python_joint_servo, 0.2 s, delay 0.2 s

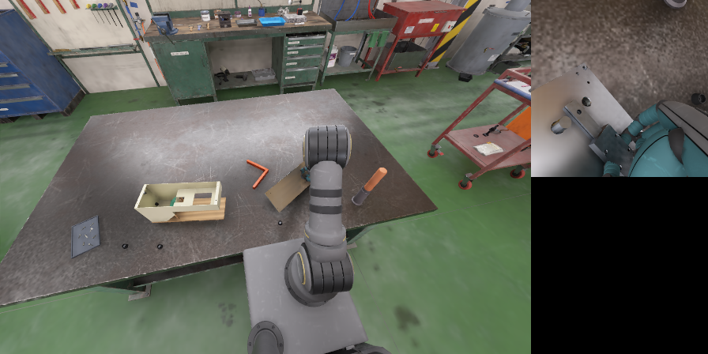R joints 6 40 -18 103 22 39 110, 482 -139 803, 54 35 -77, -64 -42 -64, 6, tips 15 26 91, 15 51 90, 5 38 53. Torso joints 529. Base. Camera 13 144 1493, 58 -12 -81, -20 -98 0
arm.servo_j([0.111, 0.690, -0.314, 1.797, 0.378, 0.677, 1.915])
arm.gripper.move(0.006)
arm.move_thumb(0.015, 0.026, 0.091)
arm.move_index(0.015, 0.051, 0.090)
arm.move_middle(0.005, 0.038, 0.053)
torso.move(0.529)
base.move(0.000, 0.000, 0.000)

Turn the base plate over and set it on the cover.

arm.servo_j([0.603, 0.602, 0.035, 1.993, 0.781, 0.502, 1.300])
arm.gripper.move(0.000)
arm.move_thumb(0.016, 0.040, 0.083)
arm.move_index(0.018, 0.038, 0.083)
